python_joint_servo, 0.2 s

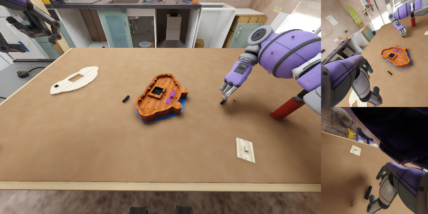R joints 116 39 -74 47 110 -113 -120, 556 -300 805, 0 0 -100, -69 72 1, 33, tips 15 14 109, 16 80 110, 7 44 74, -10 40 66. L joints 149 75 -80 105 109 -82 -4, 481 288 1033, 0 0 -100, -77 64 0, 29, tips 16 -16 107, 16 -78 108, 6 -44 74, -10 -40 66. Torso joints 268. Base. Head 0 50. Camera 204 0 1145, 64 0 -77, 0 -100 0
right.servo_j([2.026, 0.689, -1.295, 0.822, 1.911, -1.968, -2.100])
right.gripper.move(0.033)
right.move_thumb(0.015, 0.014, 0.109)
right.move_index(0.016, 0.080, 0.110)
right.move_middle(0.007, 0.044, 0.074)
right.move_ring(-0.010, 0.040, 0.066)
left.servo_j([2.600, 1.310, -1.396, 1.841, 1.898, -1.432, -0.076])
left.gripper.move(0.029)
left.move_thumb(0.016, -0.016, 0.107)
left.move_index(0.016, -0.078, 0.108)
left.move_middle(0.006, -0.044, 0.074)
left.move_ring(-0.010, -0.040, 0.066)
torso.move(0.268)
base.move(0.000, 0.000, 0.000)
head.move(0.000, 0.871)

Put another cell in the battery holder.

right.servo_j([2.006, 0.682, -1.296, 0.811, 1.897, -1.950, -2.119])
left.gripper.move(0.030)
left.move_thumb(0.016, -0.017, 0.107)
